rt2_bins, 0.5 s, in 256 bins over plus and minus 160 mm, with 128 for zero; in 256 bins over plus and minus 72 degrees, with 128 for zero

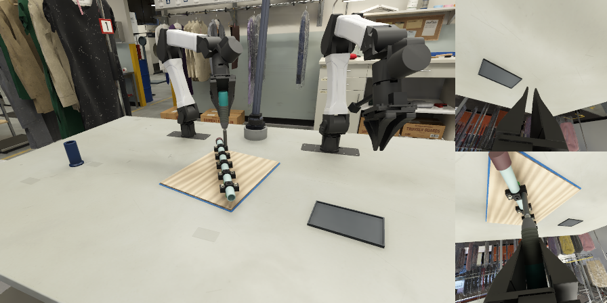R 229 -47 165, 64 31 -70, -43 90 0, 31. L 312 403 128, 40 14 -91, -32 95 0, 12. Camera 971 268 381, -84 -35 -41, -37 93 -4

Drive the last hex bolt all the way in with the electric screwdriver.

0 128 128 127 128 128 128 185 128 128 128 128 128 128 212
